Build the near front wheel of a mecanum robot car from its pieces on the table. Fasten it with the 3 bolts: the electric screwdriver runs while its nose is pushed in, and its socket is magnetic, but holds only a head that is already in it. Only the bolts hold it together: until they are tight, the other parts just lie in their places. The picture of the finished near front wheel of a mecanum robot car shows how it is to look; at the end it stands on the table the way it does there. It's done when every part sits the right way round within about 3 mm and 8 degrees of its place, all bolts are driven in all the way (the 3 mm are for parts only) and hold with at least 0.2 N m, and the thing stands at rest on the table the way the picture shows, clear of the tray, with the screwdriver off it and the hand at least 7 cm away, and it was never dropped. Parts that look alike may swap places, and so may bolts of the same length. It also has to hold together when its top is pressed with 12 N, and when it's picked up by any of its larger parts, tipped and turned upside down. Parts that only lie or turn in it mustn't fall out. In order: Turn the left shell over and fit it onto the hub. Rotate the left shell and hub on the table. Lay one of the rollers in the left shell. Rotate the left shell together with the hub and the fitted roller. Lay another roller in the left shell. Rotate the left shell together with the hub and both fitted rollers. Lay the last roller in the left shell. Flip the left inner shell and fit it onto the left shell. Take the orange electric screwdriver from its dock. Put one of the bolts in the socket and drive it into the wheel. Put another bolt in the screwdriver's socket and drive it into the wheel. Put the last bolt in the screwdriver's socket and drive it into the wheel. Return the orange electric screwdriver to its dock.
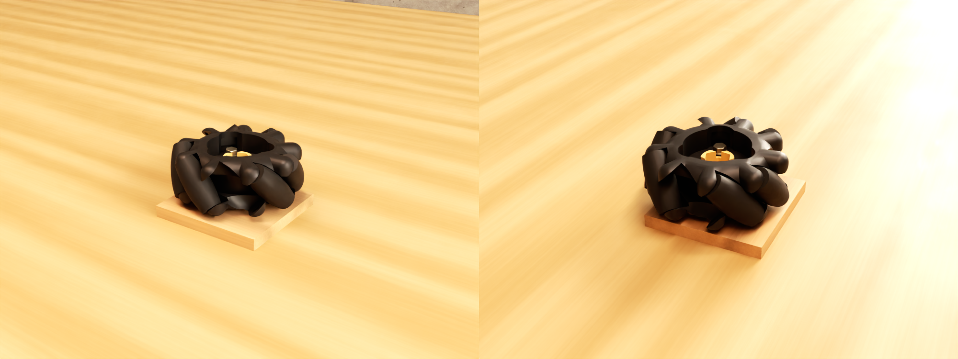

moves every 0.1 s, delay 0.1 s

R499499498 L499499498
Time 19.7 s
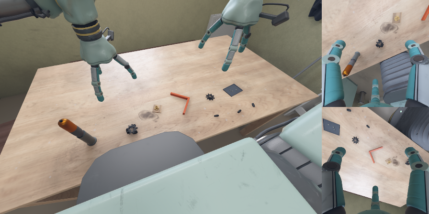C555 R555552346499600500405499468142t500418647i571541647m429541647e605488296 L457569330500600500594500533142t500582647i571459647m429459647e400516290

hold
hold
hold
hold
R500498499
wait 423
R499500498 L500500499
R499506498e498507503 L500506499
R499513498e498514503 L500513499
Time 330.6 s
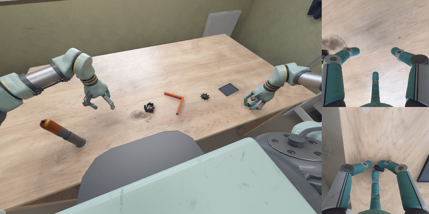C555 R637639354500600499504501600017t500483646i514508647m486508647e635550290 L428618342500600499412500452083t500550647i543475646m457476646e385557287

Rt500504501m503498500
Rt500500499i498499499m502499499
Rt500502498i494497496m507496496
Rt500502500i497499499m503499499
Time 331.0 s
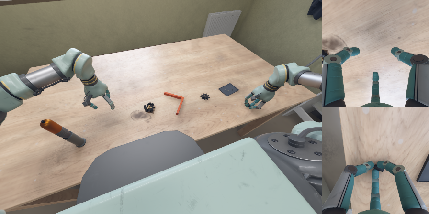C555 R637639354500600499504501600011t500487647i512506647m488507647e635550290 L428618342500600499412500452083t500550647i543475646m457476646e385557287

Rt500502501
R499499499t500499500i497500499m503500499
Rt500502498i493497496m508497496
R500500499t500503497i491496495m509496495
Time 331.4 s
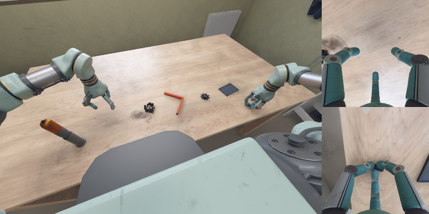C555 R637639354500600499504501600010t500488647i512506647m488506647e635550290 L428618342500600499412500452083t500550647i543475646m457476646e385557287

R500500499t500504498m509496495
hold
Rm509497496
Ri491498496
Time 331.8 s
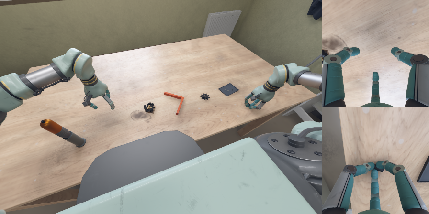C555 R637639354500600499504501600008t500489645i511504646m489504646e635550290 L428618342500600499412500452083t500550647i543475646m457476646e385557287

hold
hold
Rm509498496
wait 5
Rt500502499
Ri490498496
hold
hold
hold
hold
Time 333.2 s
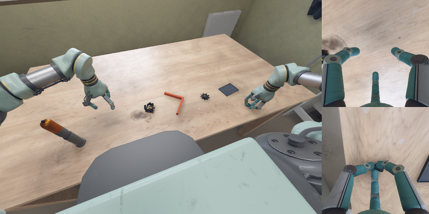C555 R637639354500600499504501600007t500489645i511504646m489504646e635550290 L428618343500600499412500452083t500550647i543475646m457476646e385557287

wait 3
R499499499
R499495499m510499496
R499491499
R500482499i490498495
R500473499m510498495
R500465498
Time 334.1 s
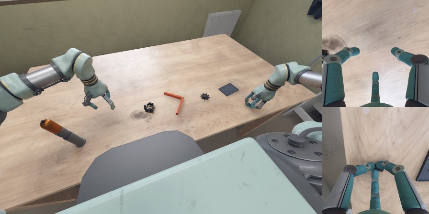C555 R637637354500600499504501600007t500489645i511505646m489505646e636550289 L428618342500600499412500453083t500550647i543475646m457476646e385557287

R500462498
R499466499i490499495
R500472499
R499482499
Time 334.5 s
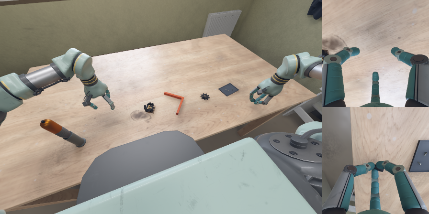C555 R637626354500600500504500600007t500489645i511505646m489505646e637546286 L428618342500600499412500452083t500550647i543475646m457476646e385557287

hold
hold
hold
Rt500501500
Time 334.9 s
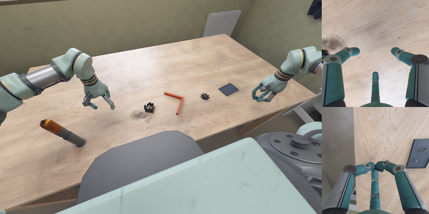C555 R637622354500600499504501600007t500489645i511505646m489505646e637545286 L428618343500600499412500452083t500550647i543475646m457476646e385557287

hold
B500499500
B501491500
B501478500
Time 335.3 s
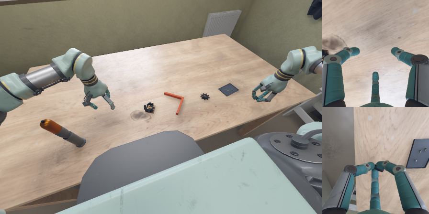C555 R637622354500600499504501600007t500489645i511505646m489505646e637545286 L428618343500600499412500453083t500550647i543475646m457476646e385557287

B502466500
B502462500
B502466500
B501479500
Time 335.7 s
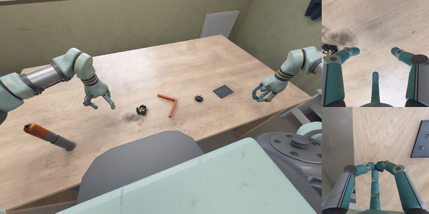C555 R639625347500600499505501600007t500489645i511505646m489505646e636548278 L430620337500600499412499453083t500550647i543475646m457476646e385559281

Rm511498495
hold
hold
hold
